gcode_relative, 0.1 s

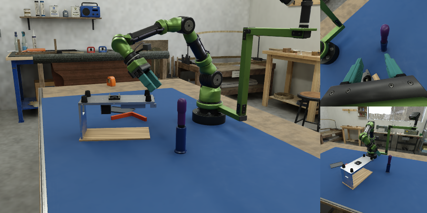R 363 170 237, -52 42 -74, 65 76 -2, 58. Camera 768 1223 473, -36 -89 -27, -93 38 1

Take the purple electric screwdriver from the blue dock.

G91 G1 X-2.5 Y14.7 Z-10.8 A2.9 B3.1 C-0.1 S58.3
